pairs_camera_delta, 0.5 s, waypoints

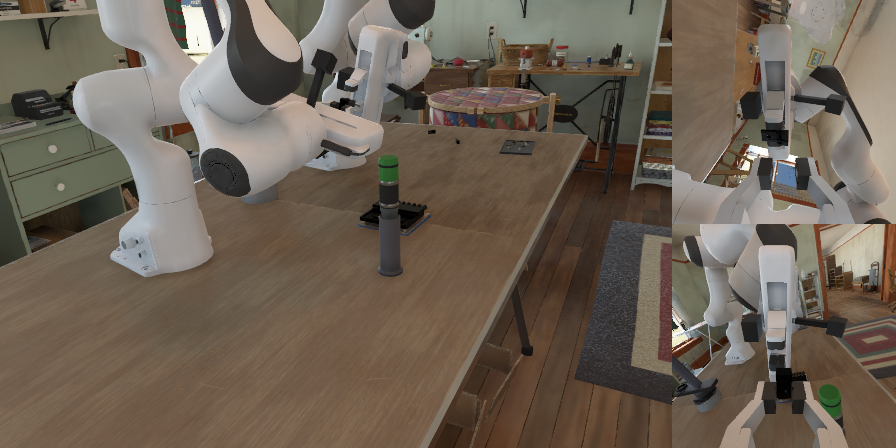R 5 -184 863, 50 -43 75, 85 38 -35, 12. L 25 -217 898, -50 44 -74, 12 -82 -56, 19. Camera 1251, -6 -92 -39

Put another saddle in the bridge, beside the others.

R: rotation rx=+0.0 ry=+0.0 rz=-0.1 grip=-5 | L: position x=-10 y=+12 z=-16 rotation rx=-2.1 ry=-1.2 rz=+0.8
